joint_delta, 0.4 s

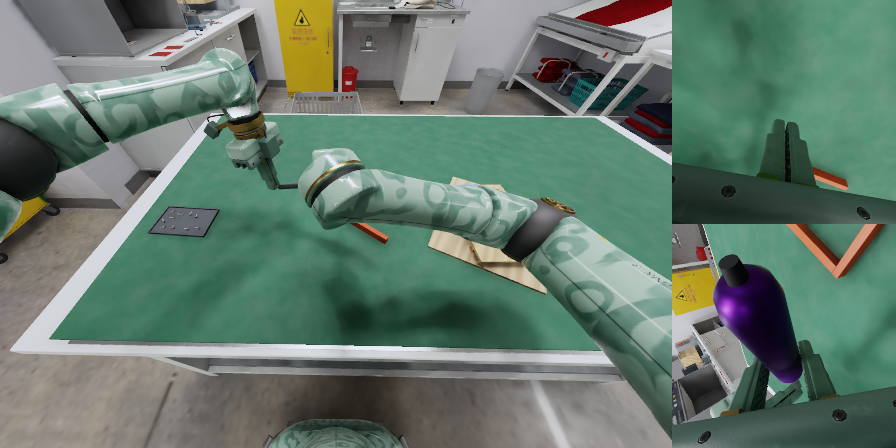R joints 86 12 -75 114 65 -123 27, 572 21 161, 79 12 -60, -60 -10 -80, 31. L joints 111 26 -96 69 137 -103 140, 628 149 117, -6 -15 -99, 91 -41 0, 2. Torso joints 189. Base. Head 0 50. Camera 214 0 457, 65 0 -76, 0 -100 0

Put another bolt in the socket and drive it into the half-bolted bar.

R502499503501505495502470 L500500501501502501500498 B500500500
